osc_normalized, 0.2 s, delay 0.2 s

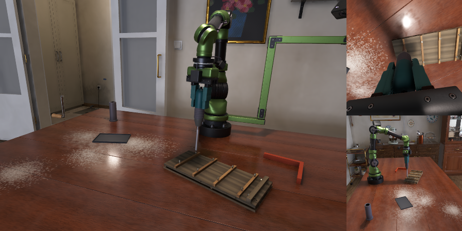R 335 -15 213, 1 -1 -100, 38 93 -1, 34. Camera 1030 119 371, -91 -30 -27, -32 95 3

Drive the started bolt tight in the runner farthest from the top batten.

[0.000, 0.000, -0.013, 0.000, 0.000, 0.000, 0.49]
